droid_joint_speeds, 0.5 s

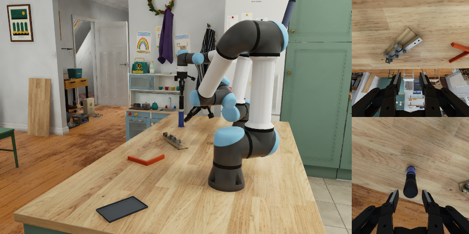R joints -21 -9 113 104 90 -41, 498 -446 251, 1 -1 -100, -34 94 -1, 50. L joints 54 0 134 162 121 45, 323 36 179, 65 -2 -76, 3 100 0, 40. Camera -58 1540 522, 28 -94 -21, -96 -29 1

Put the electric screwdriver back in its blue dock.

[0.00, -0.02, -0.08, -0.10, 0.00, 0.00, 0.41, 0.00, 0.00, 0.00, 0.00, 0.00, 0.00, 0.53]
